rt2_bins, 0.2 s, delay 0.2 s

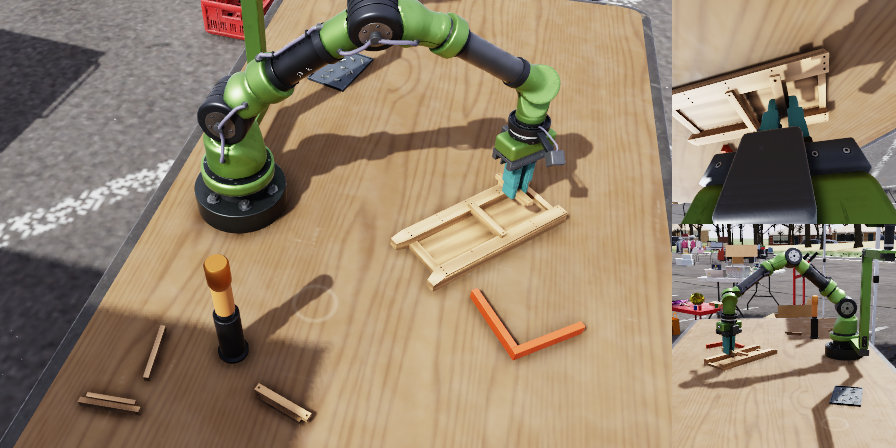R 496 105 60, 6 -5 -100, 74 67 1, 15. Camera 374 -795 888, -16 65 -74, 97 24 1

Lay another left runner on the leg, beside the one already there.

0 129 127 125 127 128 129 235
